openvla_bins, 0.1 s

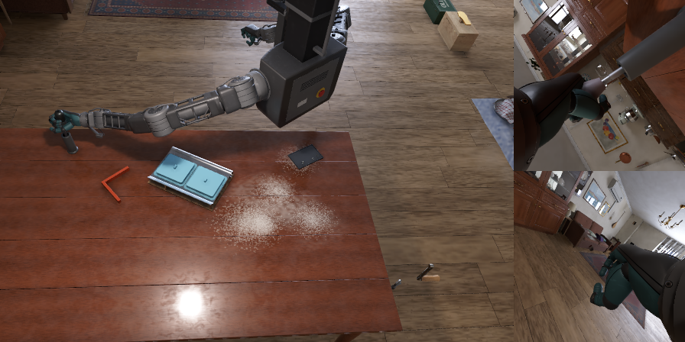R -63 -733 2129, -34 27 90, -55 -83 4, 8, tips 18 30 106, 18 64 108, 7 43 74, -10 40 66. L -870 -175 1582, -72 52 -46, 69 62 -38, 0, tips 36 -60 105, 20 -34 73, 6 -34 73, -9 -31 68. Base. Camera 1419, 8 -59 -80

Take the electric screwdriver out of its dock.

128 128 128 128 128 128 22 128 128 128 128 128 128 128 128 128 128 128 128 129 121 119 128 128 128 0 128 128 128 128 128 128 128 128 128 128 128 128 128 128 128
